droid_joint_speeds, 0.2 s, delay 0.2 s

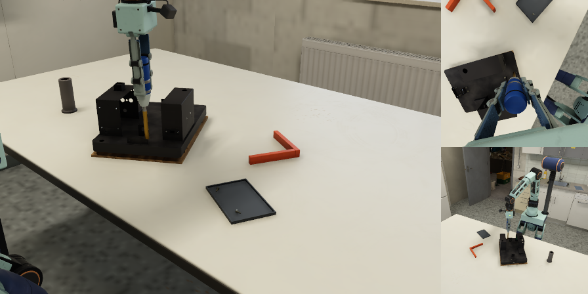R joints -16 17 -35 115 12 52 31, 432 -106 191, 1 -1 -100, -84 -54 0, 36. Torso joints 310. Base. Camera -203 -953 514, 66 62 -42, 69 -73 0

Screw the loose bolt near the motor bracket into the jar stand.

[0.01, 0.02, 0.01, 0.00, 0.01, -0.02, -0.01, 0.99, 0.004, 0.000, 0.000, 0.00]
